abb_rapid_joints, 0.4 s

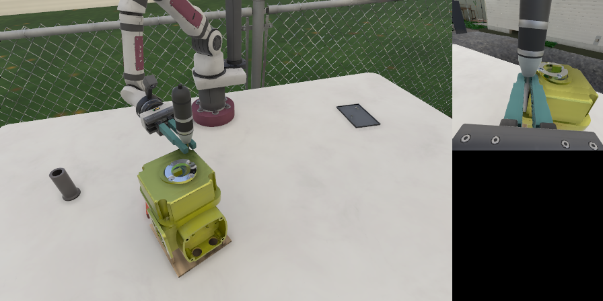R joints 48 39 126 73 93 -12, 425 -125 207, 88 46 -15, 46 -89 0, 10. Camera 866 -125 561, -74 15 -65, 22 97 -4
MoveAbsJ [47.9,38.9,125.5,73.3,92.8,-12.1], vmax, fine, tool0;
g_MoveTo 9.6;

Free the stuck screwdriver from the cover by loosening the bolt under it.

MoveAbsJ [49.0,44.4,110.5,53.5,99.6,-5.0], vmax, fine, tool0;
g_MoveTo 0.0;
